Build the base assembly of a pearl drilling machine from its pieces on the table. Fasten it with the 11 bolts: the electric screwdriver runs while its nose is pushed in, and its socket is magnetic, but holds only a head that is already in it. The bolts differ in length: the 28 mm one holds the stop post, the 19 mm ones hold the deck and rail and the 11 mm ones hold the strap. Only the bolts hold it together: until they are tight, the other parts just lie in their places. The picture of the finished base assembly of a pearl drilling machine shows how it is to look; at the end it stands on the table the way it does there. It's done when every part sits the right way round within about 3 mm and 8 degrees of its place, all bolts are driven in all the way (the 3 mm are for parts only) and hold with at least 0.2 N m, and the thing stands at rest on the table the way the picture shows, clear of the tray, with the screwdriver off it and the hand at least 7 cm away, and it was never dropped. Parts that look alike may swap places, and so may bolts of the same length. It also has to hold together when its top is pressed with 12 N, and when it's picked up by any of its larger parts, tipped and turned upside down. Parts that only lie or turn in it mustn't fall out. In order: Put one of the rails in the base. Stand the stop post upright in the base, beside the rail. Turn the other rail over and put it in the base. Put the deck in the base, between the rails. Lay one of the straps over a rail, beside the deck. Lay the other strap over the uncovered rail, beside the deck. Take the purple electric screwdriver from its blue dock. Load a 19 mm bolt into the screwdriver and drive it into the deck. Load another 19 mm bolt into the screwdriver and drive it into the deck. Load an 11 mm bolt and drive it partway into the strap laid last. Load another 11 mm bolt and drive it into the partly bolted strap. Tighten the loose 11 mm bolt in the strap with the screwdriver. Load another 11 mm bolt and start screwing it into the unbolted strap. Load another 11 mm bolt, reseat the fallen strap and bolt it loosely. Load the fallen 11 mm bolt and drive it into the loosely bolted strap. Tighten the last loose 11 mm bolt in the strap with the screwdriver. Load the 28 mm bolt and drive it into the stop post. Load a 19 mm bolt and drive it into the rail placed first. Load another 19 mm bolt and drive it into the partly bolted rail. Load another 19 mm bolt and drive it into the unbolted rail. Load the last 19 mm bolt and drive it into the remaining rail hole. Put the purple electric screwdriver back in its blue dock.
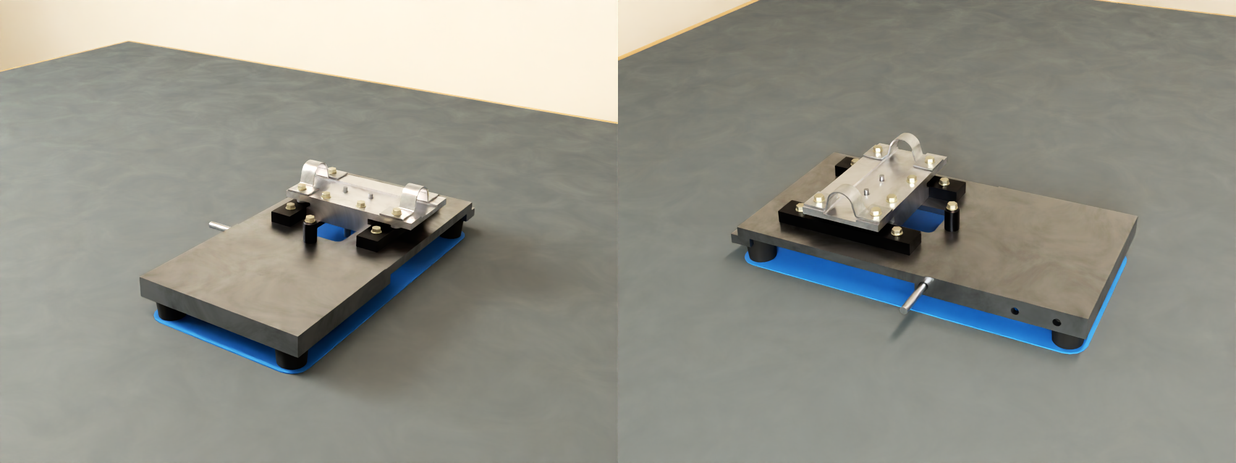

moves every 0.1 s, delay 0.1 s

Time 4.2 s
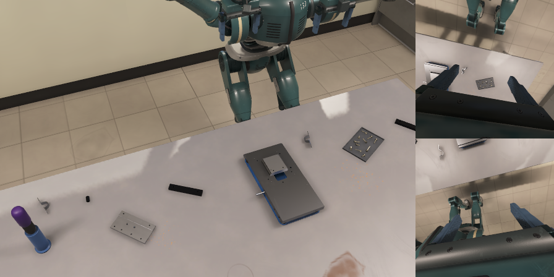C549 R527685522500600500407500464110e468658559 L608688537500600500594500535110e665667571

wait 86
R500496500 L500496500
R500488500e500488500 L500488500e500488500
R500481500e499479500 L500481500e501479500
R500475500e498473499 L500476500e502474499
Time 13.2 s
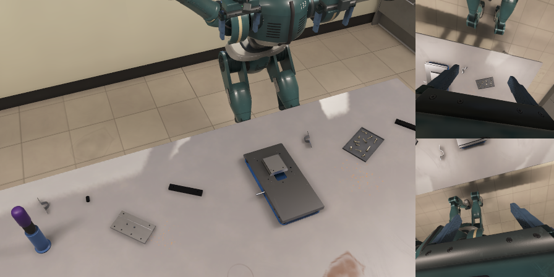C549 R527683522500600500407500464110e469657559 L608686537500600500594500535110e665665571

R500472500e499471499 L500472500e501471499
R500470500e498468499 L500469500e501468499
R500470500e497466499 L500470500e503468498
R500473500e496467498 L500473500e504470496
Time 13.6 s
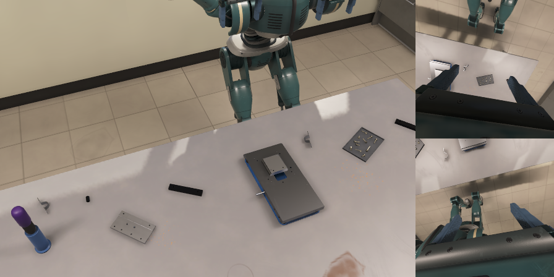C549 R527670522500600500407500464110e469645559 L608674537500600500594500535110e664653572

R500478500e494471497 L500478500e505474495
R500484500e493477496 L499484500e505480495
R500492500e494485496 L500492500e505488495
hold
